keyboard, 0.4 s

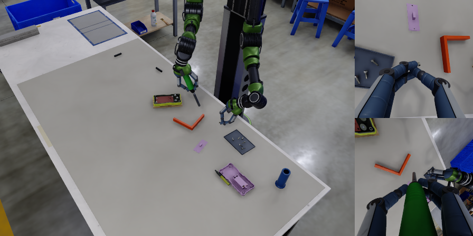R 68 988 1153, 40 90 -16, 92 -40 5, 19, tips 0 -18 145, 12 17 146, -12 20 147. L 246 1163 1073, -45 88 -13, -67 -24 70, 0, tips 0 0 143, 12 -1 145, -12 -1 145. Base. Camera 1995, 0 73 69, 100 0 0

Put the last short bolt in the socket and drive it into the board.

R> x15 L> a61 r19 w35 k4 q12 j25 thumb 0 -1 -1
